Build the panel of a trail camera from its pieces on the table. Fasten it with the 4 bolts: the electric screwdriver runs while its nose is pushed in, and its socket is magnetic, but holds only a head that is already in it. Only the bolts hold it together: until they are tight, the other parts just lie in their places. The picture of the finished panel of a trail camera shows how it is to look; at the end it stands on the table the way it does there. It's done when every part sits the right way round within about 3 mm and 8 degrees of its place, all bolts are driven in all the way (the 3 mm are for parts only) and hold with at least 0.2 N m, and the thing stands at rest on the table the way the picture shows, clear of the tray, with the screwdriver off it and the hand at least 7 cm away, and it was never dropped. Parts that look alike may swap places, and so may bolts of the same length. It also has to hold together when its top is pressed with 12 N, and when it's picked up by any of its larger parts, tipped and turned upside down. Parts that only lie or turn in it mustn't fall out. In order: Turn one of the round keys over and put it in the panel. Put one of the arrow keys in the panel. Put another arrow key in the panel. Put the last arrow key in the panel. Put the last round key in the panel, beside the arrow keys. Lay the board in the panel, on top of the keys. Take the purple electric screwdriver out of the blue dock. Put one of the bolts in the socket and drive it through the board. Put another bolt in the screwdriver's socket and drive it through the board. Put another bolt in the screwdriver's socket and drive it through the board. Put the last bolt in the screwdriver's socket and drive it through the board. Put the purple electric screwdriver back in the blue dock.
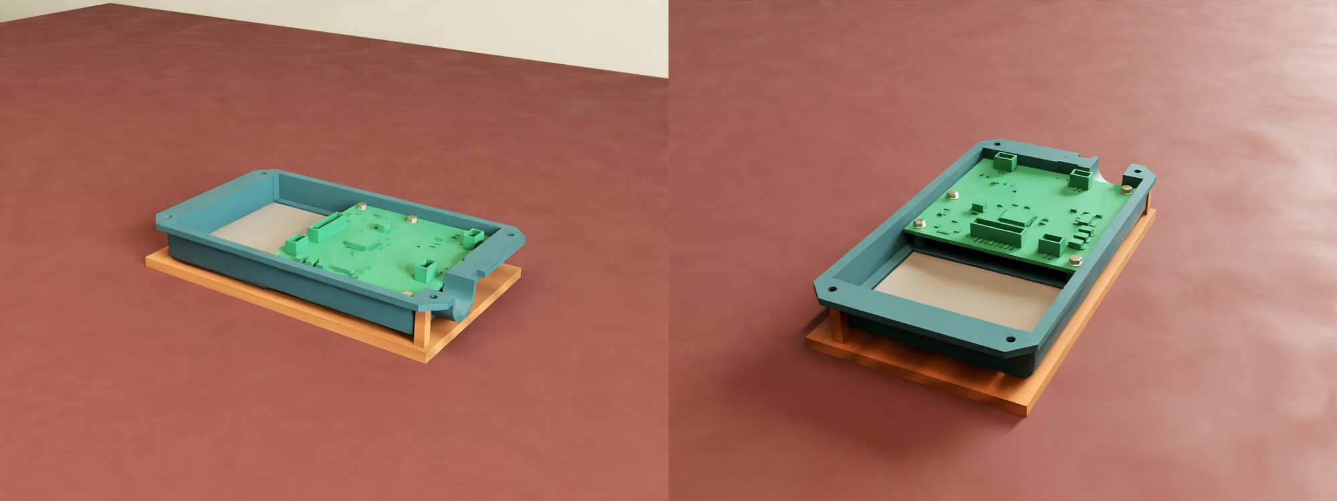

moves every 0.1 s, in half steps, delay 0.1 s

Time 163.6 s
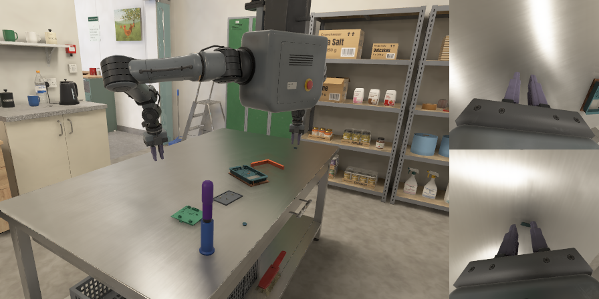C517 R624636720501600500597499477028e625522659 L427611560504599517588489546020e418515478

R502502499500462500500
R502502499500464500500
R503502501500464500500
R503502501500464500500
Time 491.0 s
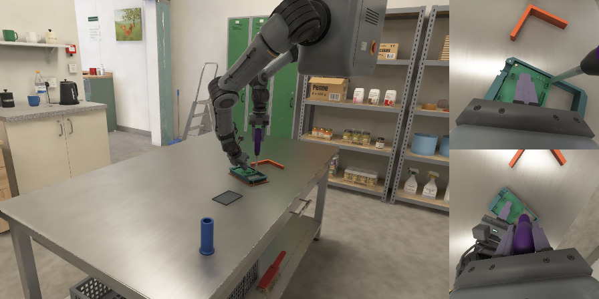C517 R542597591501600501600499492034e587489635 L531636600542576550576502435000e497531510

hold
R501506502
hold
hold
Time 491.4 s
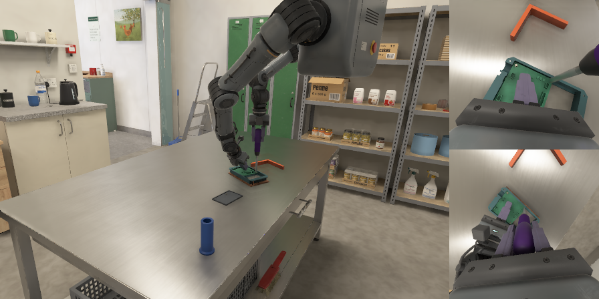C517 R542597591501600500600499492034e588489635 L531636600542576550576502435000e497531510

R502506499
hold
hold
hold
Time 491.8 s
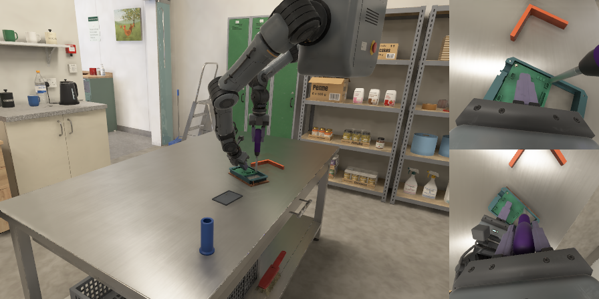C517 R542598591501600500600499492034e587490635 L531636600542576550576502435000e497531510

R502506499
hold
R500506500
hold
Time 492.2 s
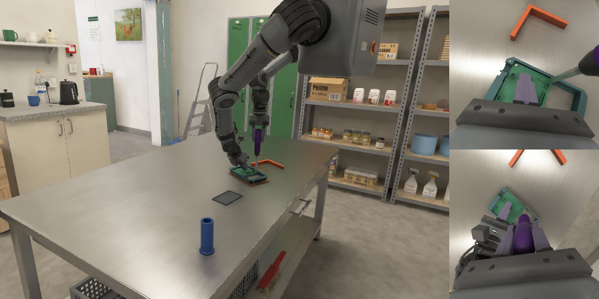C517 R542598591501600501600499492034e588490635 L531636600542576550576502435000e497531510

R503506501
R502508499
hold
hold
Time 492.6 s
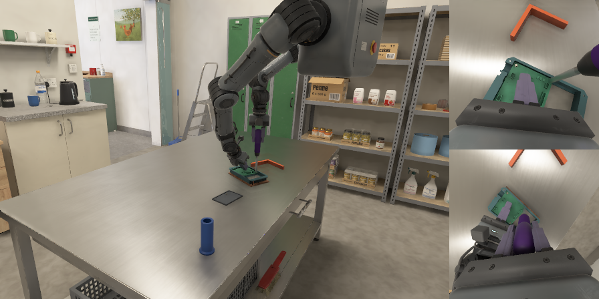C517 R542598591501600500600499492034e588490635 L531636600542576550576502435000e497531510

hold
R502508499
hold
hold
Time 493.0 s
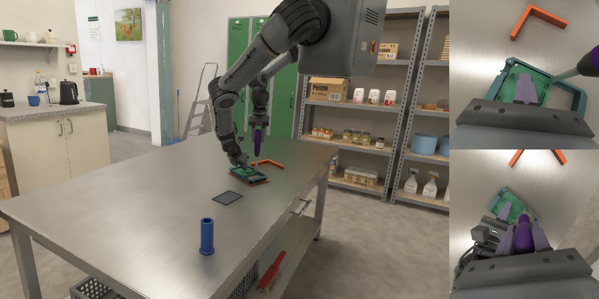C517 R542598591501600501600499492034e587490635 L531636600542576550576502435000e497531510

hold
R502508499
hold
hold
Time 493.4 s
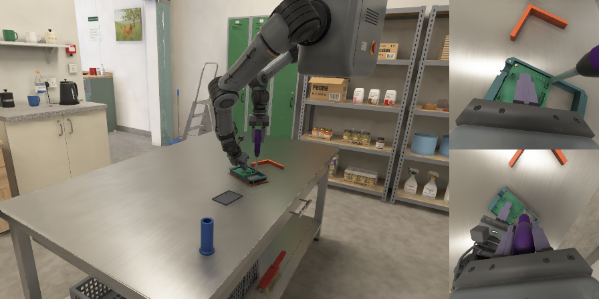C517 R542599591501600500600499492034e587490635 L531636600542576550576502435000e497531510

R503508501
hold
hold
hold
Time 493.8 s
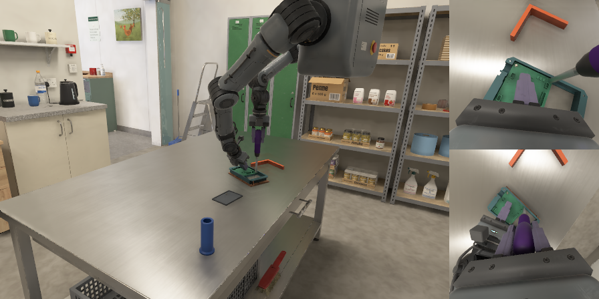C517 R542599591501600500600499493034e588490635 L531636600542576550576502435000e497531510

hold
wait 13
R502504499
R501502502
R501500502
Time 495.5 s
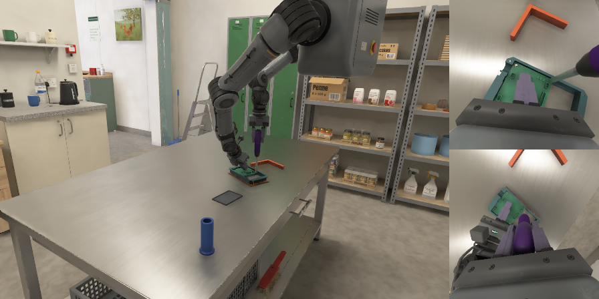C517 R542599591501600500600499492034e587490635 L531636600542576550576502435000e497531510

R500496500
R502492499
R503484501
R501466502
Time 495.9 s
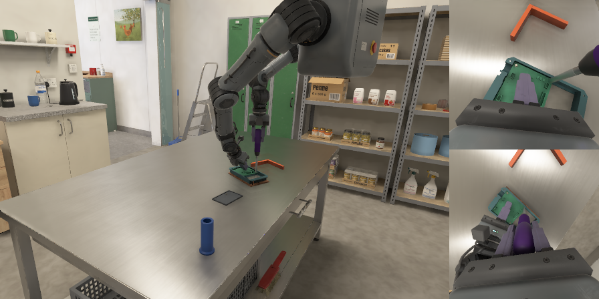C517 R542598591501600501600499492034e588490635 L531636600542576550576502435000e497531510

R499454503
R500448500
R500446500e503464505 L500502500
R498456501 L500496500
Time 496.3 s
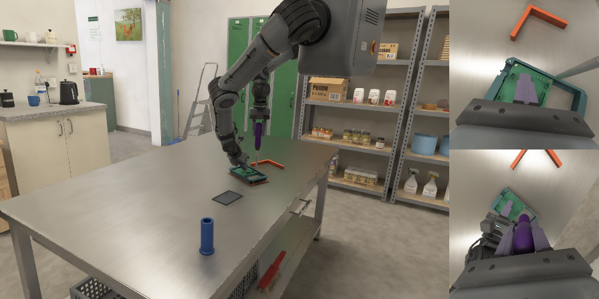C517 R542589591500600501600500492034e589485637 L531636600541576550576502435000e497531510

R499472503 L499490498
R500486500 L492476493
L488462488
L484454486
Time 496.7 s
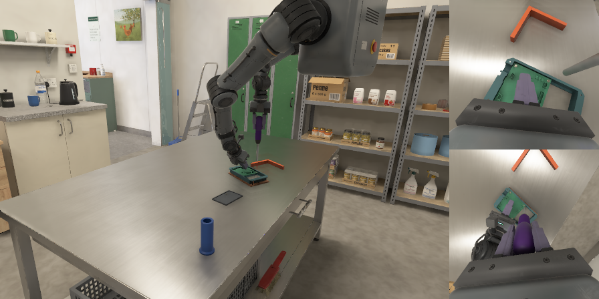C517 R542582591501600501600499492034e589480637 L530633600541576550576502435000e495529509

L486452485
L489462487
L492476493
L496488497
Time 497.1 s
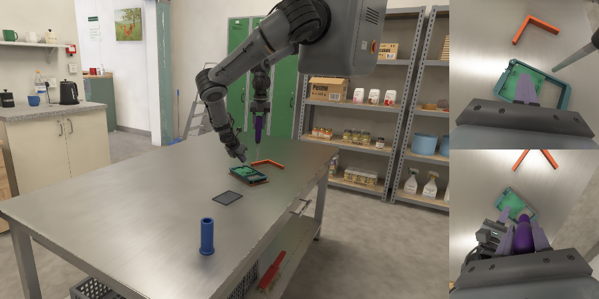C517 R542582591501600501600500492034e589480637 L527623596541576550576502435000e486523503

hold
hold
hold
hold
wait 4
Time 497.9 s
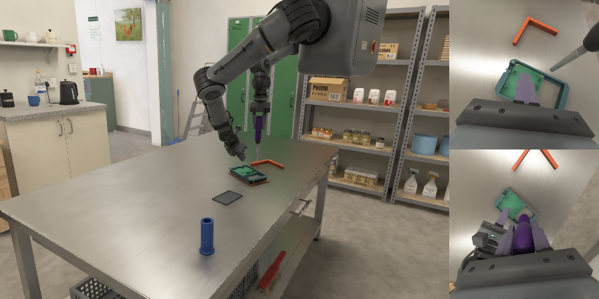C517 R542582591501600501600499492034e589480637 L527622596541576550576502435000e485523502

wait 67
L499500498500500500516
L498500496497498499500
L497502490493494499500
L495502485488486497500
L490504476484482494500
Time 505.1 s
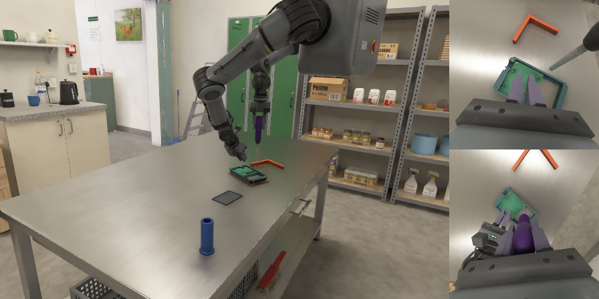C517 R542582591501600501600499492034e589480637 L527622595541577549577500436012e485523501

L488504470481478494500
L488506466477474493500
L487506464477472493500
L487506464478472495500
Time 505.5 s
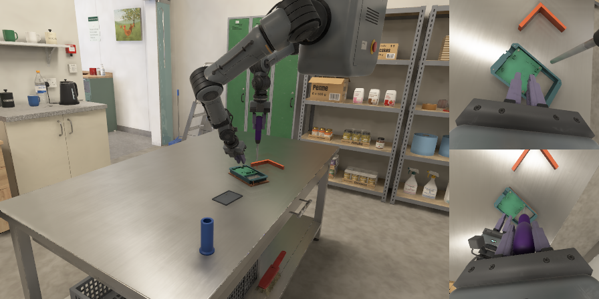C517 R542582591501600501600499492034e589480637 L524623587536583543588486454016e483523497

L487506464478472495500
L488506466478472495500
L487506464478470495500
L489506463479470497500
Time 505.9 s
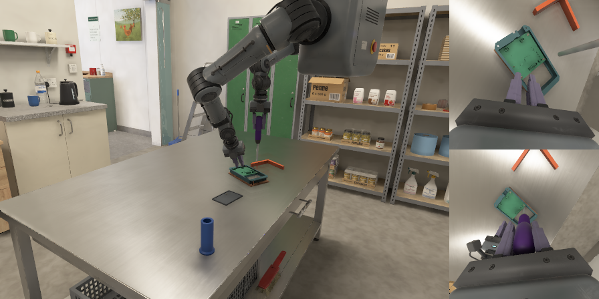C517 R542582591501600501600499492034e589480637 L521624580530588536595477478016e481523493

L487506464479470497500
L487506464479470499500
L488506466481470498500
L488506466481468498500
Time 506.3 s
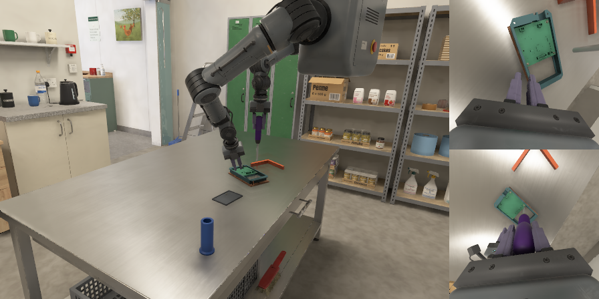C517 R542582591501600501600499492034e589480637 L519626572524593528596473504016e481524489

L487506464482468500500
L487504464483468502500
L487504464483468502500
L487504464483468502500
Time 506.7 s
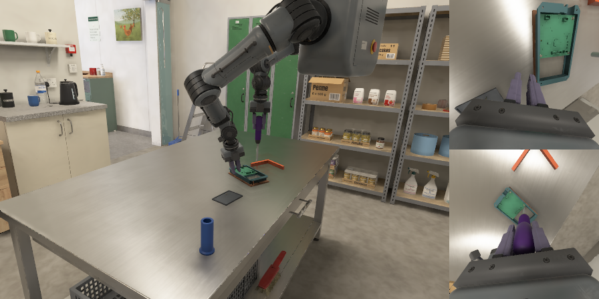C517 R542582591501600501600499492034e589480637 L516627564518596521592476532016e480525485

L487504464483468502500
L489506463484468503500
L490504465486468503500
L488504466487466504500
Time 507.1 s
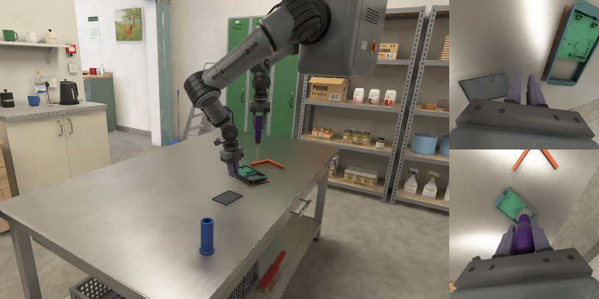C517 R542582591501600501600499492034e589480637 L513628555513598512581482556016e481526481

L487506464485466505500
L489506463487466504500
L489504463487466506500
L488506461488468508500
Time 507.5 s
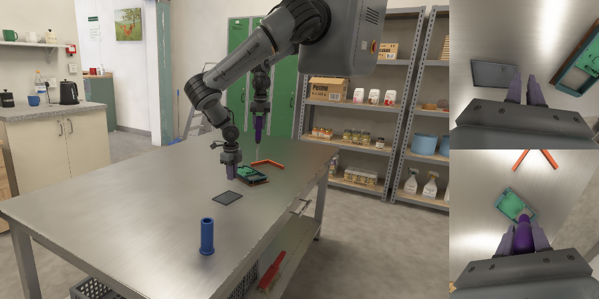C517 R542582591501600501600499492034e589480637 L510629547507600505563492577016e481527478

L488512466490472507500
L487520469491476504500
L489528472493482503500
L492532475496490502500
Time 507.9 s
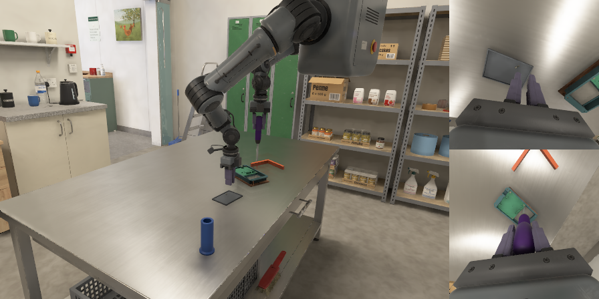C517 R542582591501600501600499492034e589480637 L507632540502600498546500589016e482529476

L496528482498496501500
L497522488
hold
L500502500
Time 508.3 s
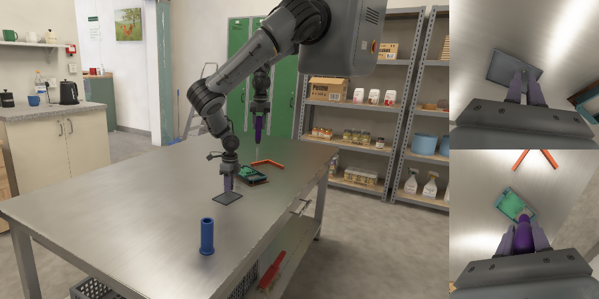C517 R542582591501600501600499492034e589480637 L506638536502600497543502590016e484531474

hold
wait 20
L498502501
L498504501
L501508502
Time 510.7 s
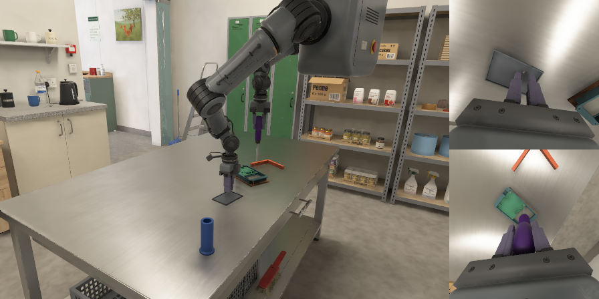C517 R542582591501600501600499492034e589480637 L506638536502600497543502590016e484531474

L501512502
L500514500
L499514498
L500510500
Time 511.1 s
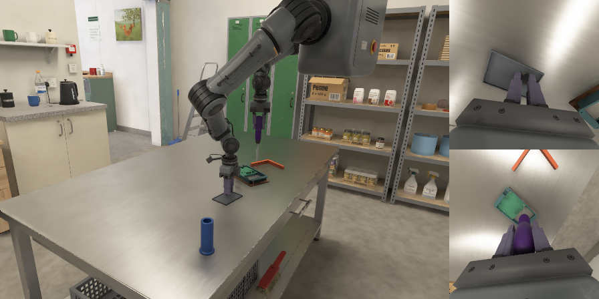C517 R542582591501600501600499492034e589480637 L506641536502600497543502590016e485532475

L500506500
L500504500
L500502500
hold
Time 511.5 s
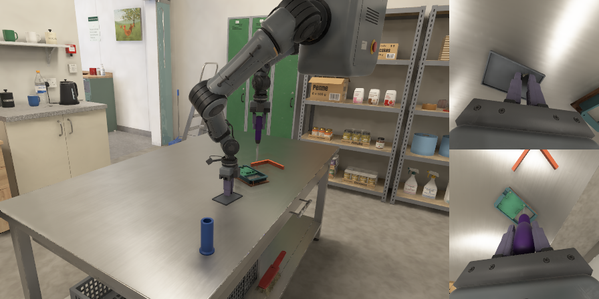C517 R542582591501600501600499492034e589480637 L506642536502600497543502590016e485532475

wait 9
L500502500
L500504500
hold
L501502502
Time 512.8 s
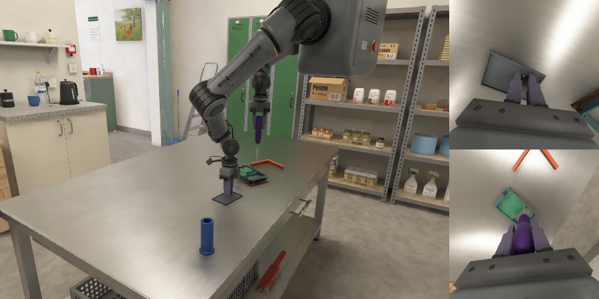C517 R542582591501600501600499492034e589480637 L506643536502600497543502590016e485532475

hold
L500502500
L500504500
hold
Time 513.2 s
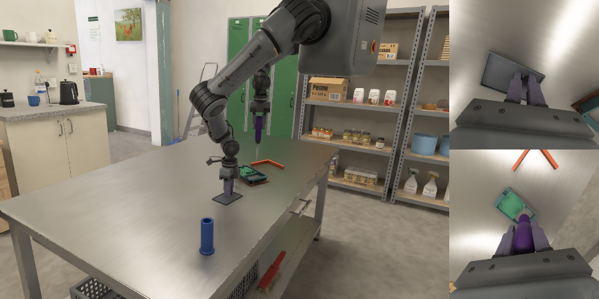C517 R542582591501600501600499492034e589480637 L506643537502600497543502590016e486532475

L500504500
L500500500
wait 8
L500500500500500500490
hold
hold
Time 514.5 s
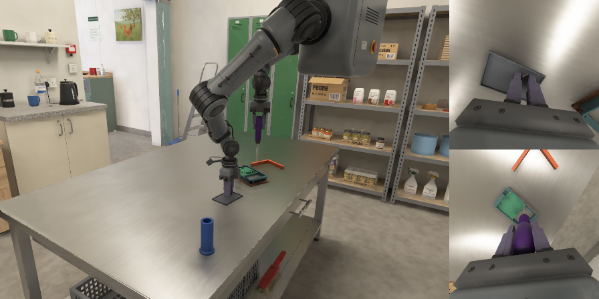C517 R542582591501600501600499492034e589480637 L506643537502600497543502590015e486533475

hold
hold
L498500501500500500497
hold
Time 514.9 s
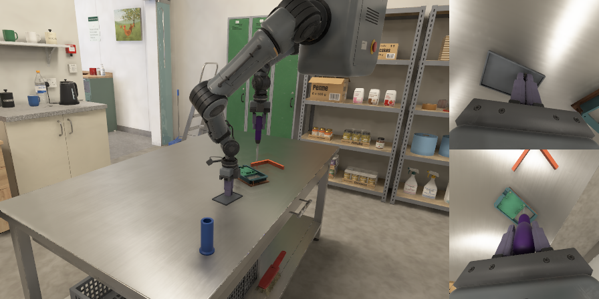C517 R542582591501600501600499492034e589480637 L506643537502600497543502590006e486533475

hold
L500500500500500500504
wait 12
L500498500
L500496500
L503494496
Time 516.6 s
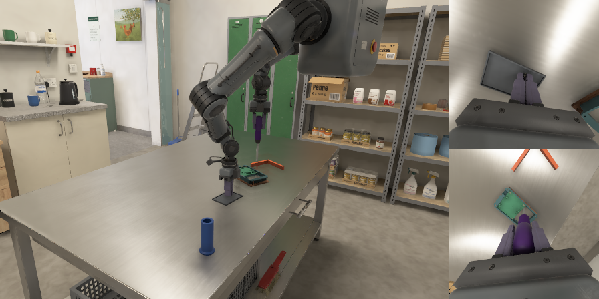C517 R542582591501600501600499492034e589480637 L506643536502600497543502590006e486532475

L508492494
L511494490
L512498488
L512502488
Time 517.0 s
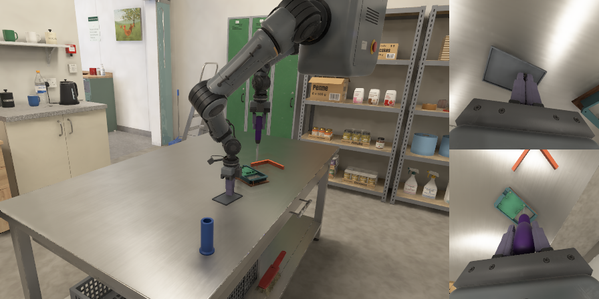C517 R542582591501600501600499492034e589480637 L508642535502600497543502590006e485532474

L509506491
L507506497
L502506499
L500504500
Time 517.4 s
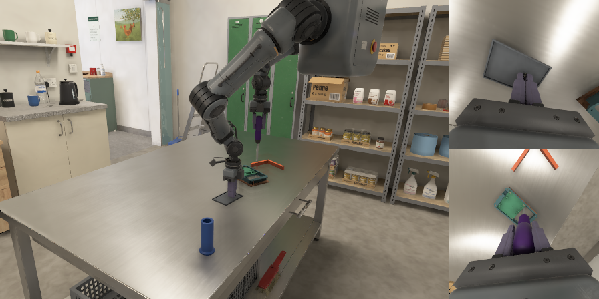C517 R542582591501600501600499492034e589480637 L510643533502600497543502590006e486533472

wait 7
L500500500500500500514
L500500500500500500510
hold
hold
hold
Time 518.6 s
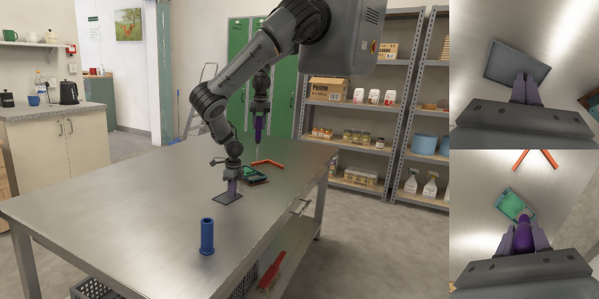C517 R542582591501600501600499492034e589480637 L510643533502600497543502590010e486533472

hold
hold
L499498503
L499496503
L500488500
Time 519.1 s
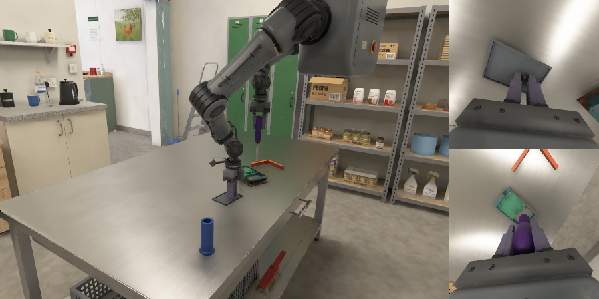C517 R542582591501600501600499492034e589480637 L510643533502600497543502590016e486533473

L500478500
L500472500
L498472501
L499478498
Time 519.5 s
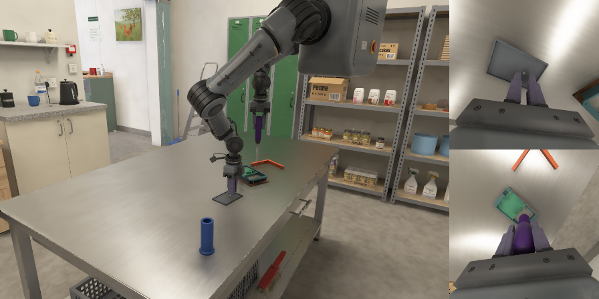C517 R542582591501600501600499492034e589480637 L510638533502600497543502590016e484532471

L500486500
L501494502
L501498502
hold
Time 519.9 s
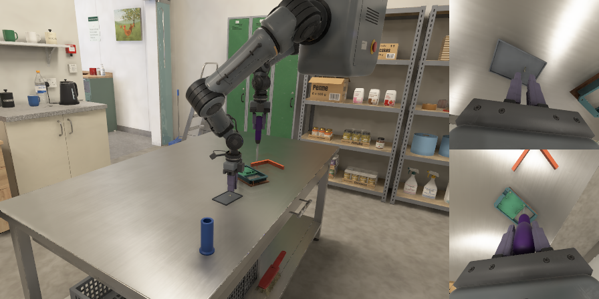C517 R542582591501600501600499492034e589480637 L510635533502600497543502590016e483530471

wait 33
L500500500500498500492
L500500500501494502500
L498500501501490502500
L498500501500482500500
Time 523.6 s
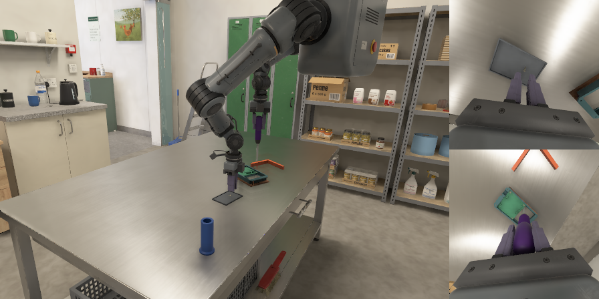C517 R542582591501600501600499492034e589480637 L510635533501600497540502591016e484531471

L498500501500474500500
L498502501503468501500
L498502501503466501500
L498500501501464502500
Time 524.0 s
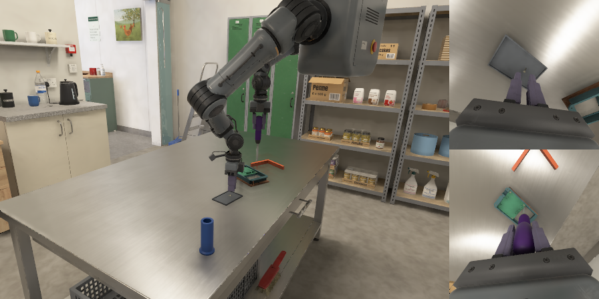C517 R542582591501600501600499492034e589480637 L509636533501600499520501598014e485532469

L497500504501464502500
L496502502501464502500
L498500501501464502500
L498500501503464501500
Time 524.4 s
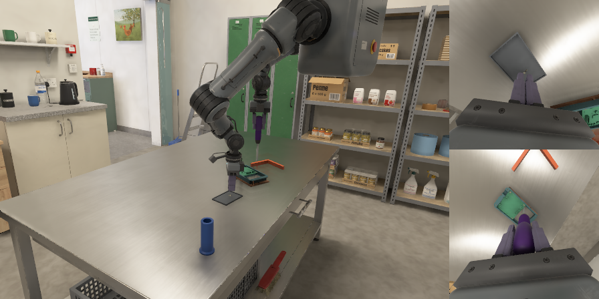C517 R542582591501600501600499492034e589480637 L509636534500600500492500600006e487534467

L498502501503464501500
L496502502503464501500
L496500502503464501500
L496500502503464501500
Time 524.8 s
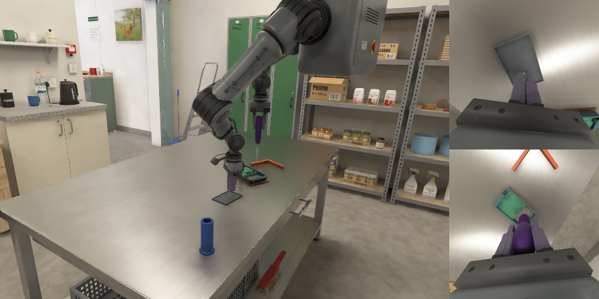C517 R542582591501600501600499492034e589480637 L508636534500600502465498594006e489536465

L498502501503464501500
L499500503503464501500
L499500503503464501500
L498500501503464501500
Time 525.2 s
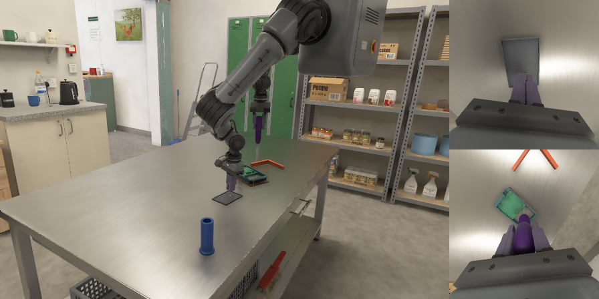C517 R542582591501600501600499492034e589480637 L507636534498600503440496580006e491538463

L498502501503464501500
L496500502503464501500
L498500501503464501500
L498500501503464501500
